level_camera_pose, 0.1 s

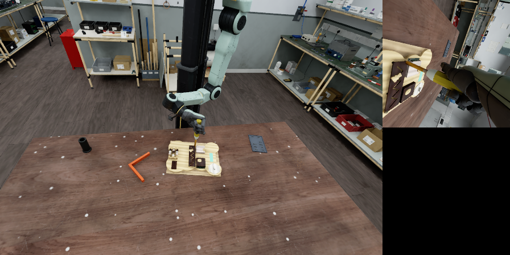R 112 668 640, 30 39 -87, 93 9 37, 0, tips 80 115 95, 28 41 85, 6 39 70, -16 37 60. Base. Camera 1592, 6 68 73, 100 -9 0
R528667410530539413593509537000t500500500i500500500m500500500r500500500 B500500500

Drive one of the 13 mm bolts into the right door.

R528666410529539412593509535000t499499501i500500496m500504499r500505499
